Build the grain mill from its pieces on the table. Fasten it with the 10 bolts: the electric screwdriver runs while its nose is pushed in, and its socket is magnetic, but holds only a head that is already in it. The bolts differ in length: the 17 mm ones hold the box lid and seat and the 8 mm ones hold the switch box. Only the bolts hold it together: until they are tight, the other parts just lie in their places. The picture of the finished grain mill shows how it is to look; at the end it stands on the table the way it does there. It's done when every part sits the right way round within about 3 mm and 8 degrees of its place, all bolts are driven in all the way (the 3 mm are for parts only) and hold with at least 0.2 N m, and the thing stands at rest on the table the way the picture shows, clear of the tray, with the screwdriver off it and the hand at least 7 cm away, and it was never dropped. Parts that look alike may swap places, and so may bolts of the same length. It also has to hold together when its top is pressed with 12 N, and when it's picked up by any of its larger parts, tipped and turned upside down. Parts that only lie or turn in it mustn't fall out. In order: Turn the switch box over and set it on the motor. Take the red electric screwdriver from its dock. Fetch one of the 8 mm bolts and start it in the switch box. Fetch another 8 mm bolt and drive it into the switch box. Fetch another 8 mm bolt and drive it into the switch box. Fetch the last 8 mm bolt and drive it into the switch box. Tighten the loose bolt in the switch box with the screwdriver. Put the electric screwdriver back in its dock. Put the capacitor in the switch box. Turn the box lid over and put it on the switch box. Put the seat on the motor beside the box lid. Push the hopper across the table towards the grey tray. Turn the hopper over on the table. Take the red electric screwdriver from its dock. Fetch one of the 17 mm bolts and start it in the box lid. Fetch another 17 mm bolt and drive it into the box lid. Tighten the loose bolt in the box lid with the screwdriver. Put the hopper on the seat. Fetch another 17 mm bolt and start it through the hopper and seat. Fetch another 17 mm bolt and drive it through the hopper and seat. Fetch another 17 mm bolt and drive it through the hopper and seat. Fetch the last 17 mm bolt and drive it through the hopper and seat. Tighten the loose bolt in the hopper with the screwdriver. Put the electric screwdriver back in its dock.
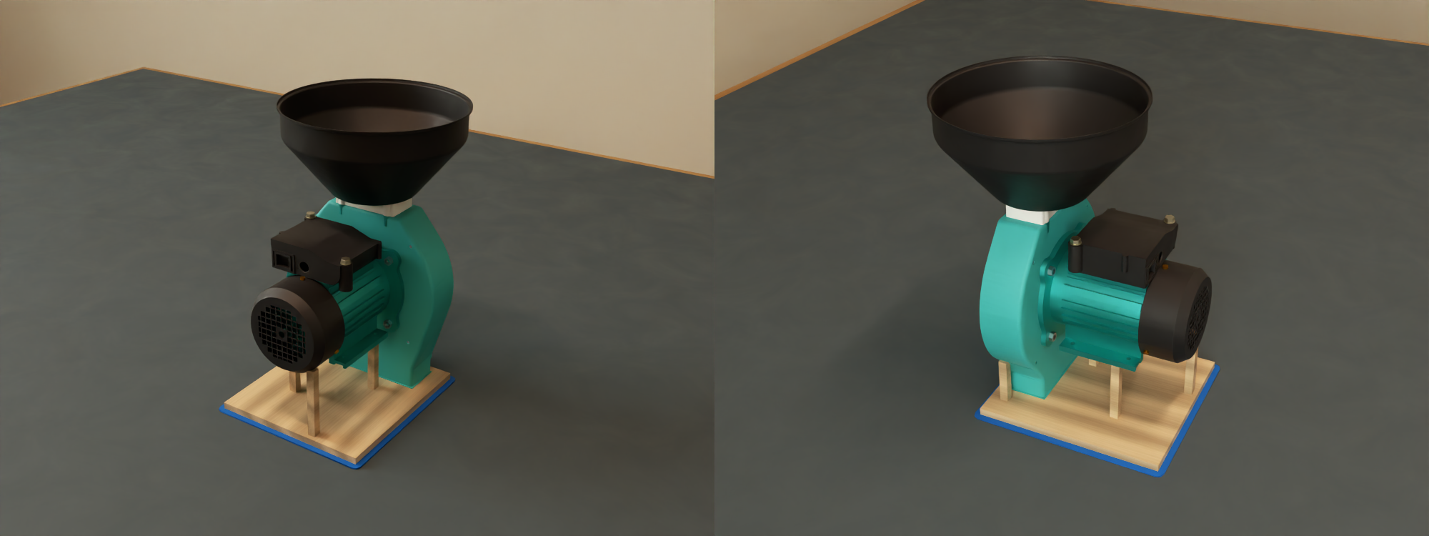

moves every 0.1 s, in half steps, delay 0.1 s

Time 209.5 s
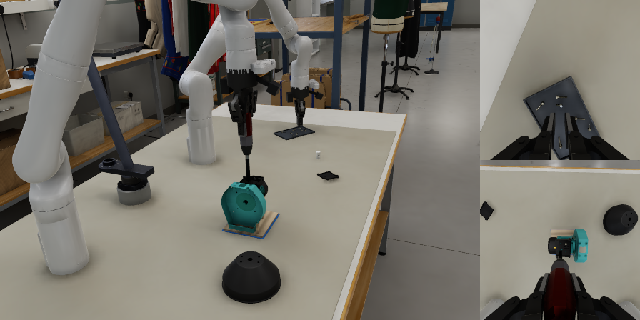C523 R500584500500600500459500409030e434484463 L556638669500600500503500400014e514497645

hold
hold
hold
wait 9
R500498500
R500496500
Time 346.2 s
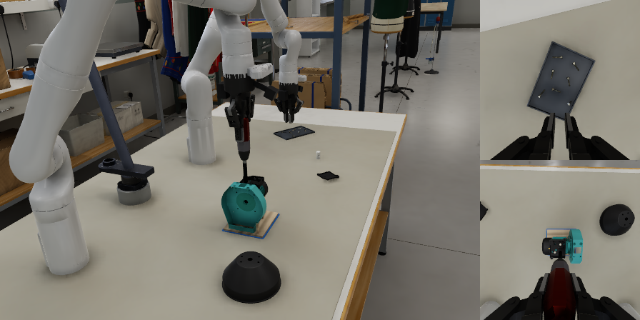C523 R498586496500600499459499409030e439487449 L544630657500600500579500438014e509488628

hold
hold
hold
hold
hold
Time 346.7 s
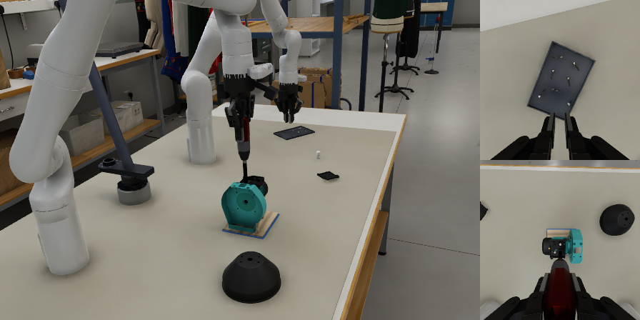C523 R498586496500600499459499409030e439487449 L544630657500600500579500438014e509488628

hold
hold
hold
hold
hold
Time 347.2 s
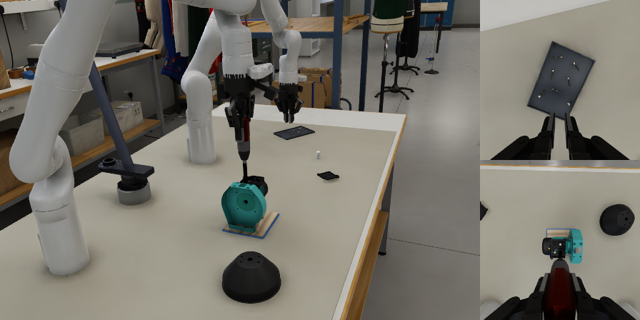C523 R498586496500600499459500409030e439487449 L544630657500600500579500438014e509488628

hold
hold
hold
hold
hold
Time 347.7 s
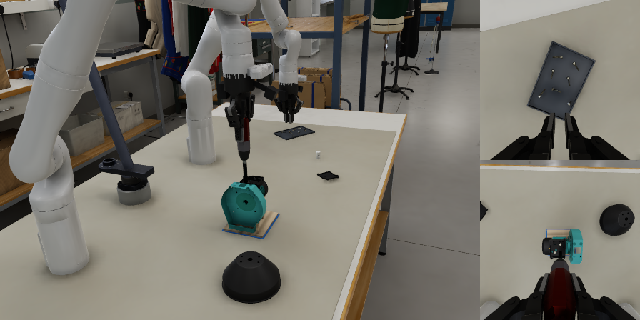C523 R498586496500600499459500409030e439487449 L544630657500600500579500438014e509488628

hold
hold
hold
hold
hold
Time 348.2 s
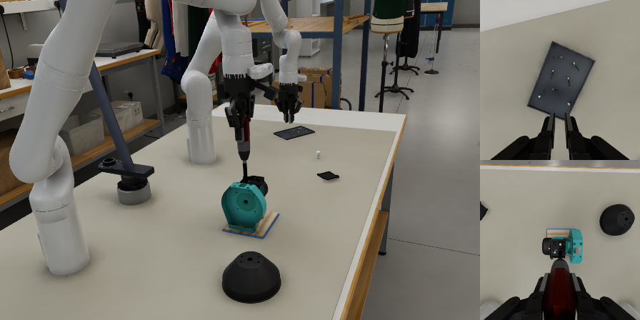C523 R498586496500600499459500409030e439487449 L544630657500600500579500438014e509488628

hold
hold
hold
hold
hold
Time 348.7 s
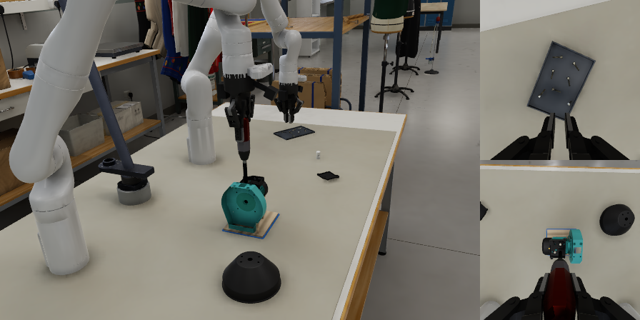C523 R498586496500600499459500409030e439487449 L544630657500600500579500438014e509488628

hold
hold
hold
hold
hold
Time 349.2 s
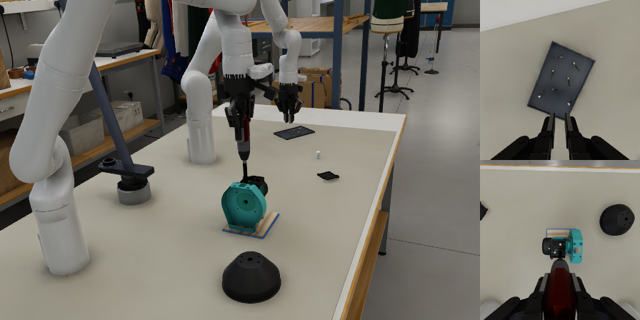C523 R498586496500600499459500409030e439487449 L544630657500600500579500438014e509488628

hold
hold
hold
hold
hold
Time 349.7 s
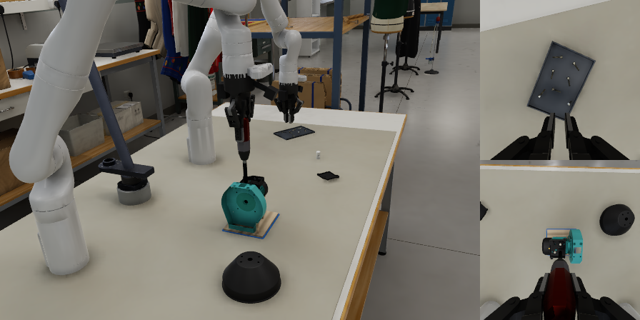C523 R498586496500600499459500409030e439487449 L544630657500600500579500438014e509488628

hold
hold
hold
hold
hold
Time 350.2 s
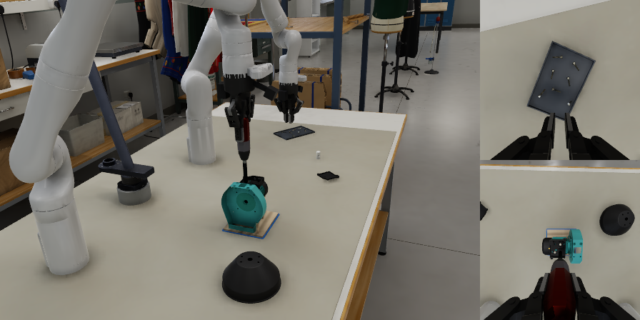C523 R498586496500600499459500409030e439487449 L544630657500600500579500438014e509488628

hold
hold
hold
hold
hold
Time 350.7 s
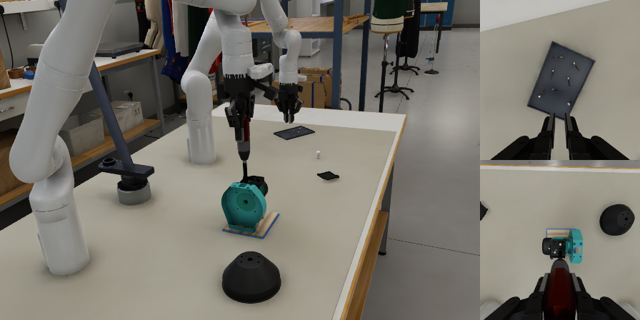C523 R498586496500600499459500409030e439487449 L544630657500600500579500438014e509488628

hold
hold
hold
hold
hold
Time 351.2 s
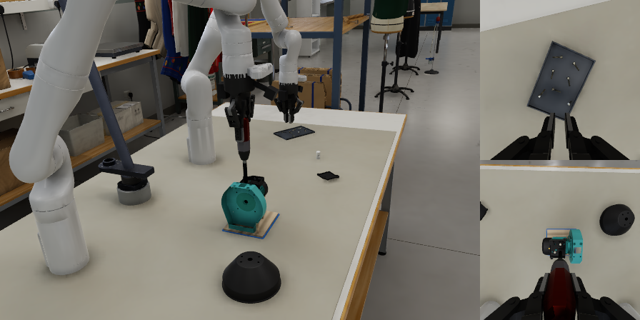C523 R498586496500600499459500409030e439487449 L544630657500600500579500438014e509488628

hold
hold
hold
hold
hold
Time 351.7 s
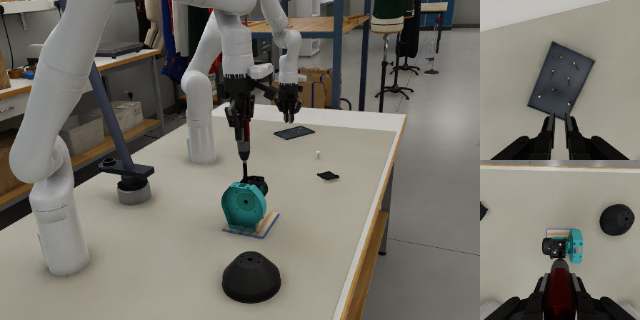C523 R498586496500600499459500409030e439487449 L544630657500600500579500438014e509488628

hold
hold
hold
hold
hold
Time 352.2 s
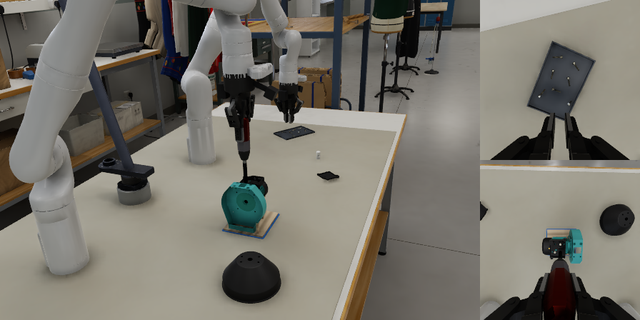C523 R498586496500600499459500409030e439487449 L544630657500600500579500438014e509488628

hold
hold
hold
hold
hold
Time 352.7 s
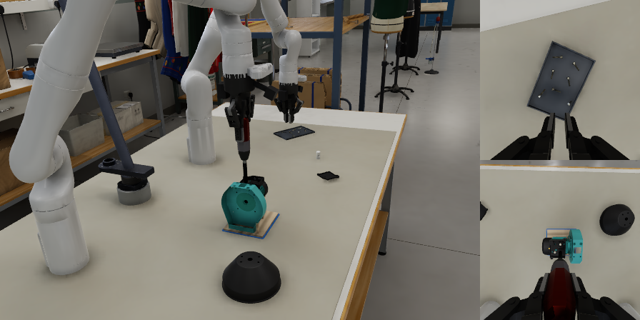C523 R498586496500600499459500409030e439487449 L544630657500600500579500438014e509488628

hold
hold
hold
hold
hold
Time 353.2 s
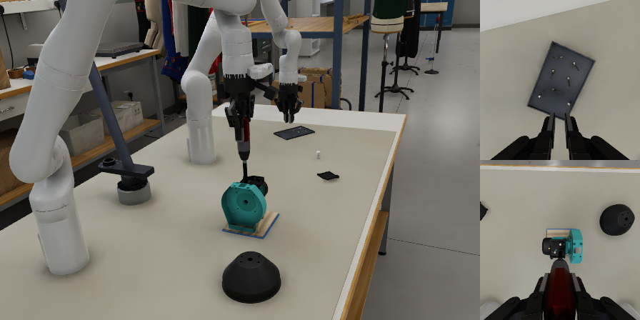C523 R498586496500600499459500409030e439487449 L544630657500600500579500438014e509488628

L500500500500492500500
L502502499500480500500e503502501
L503506497500466500500
L505508496500454500500
L505508496500446500504
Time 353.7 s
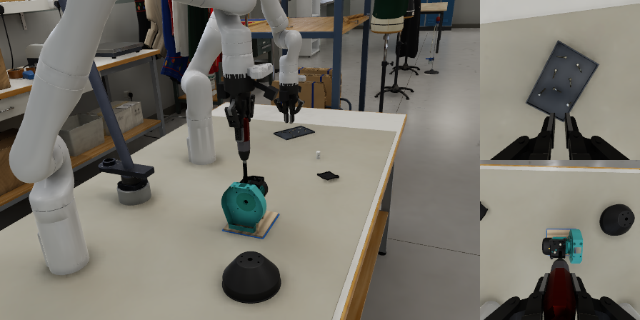C523 R498586496500600499459500409030e439486449 L544631657500600500586500450014e509488628

L505508496500442500500
L505510496500442500500
L506510495500442500500
L506508495500442500500
L506508495500442500500
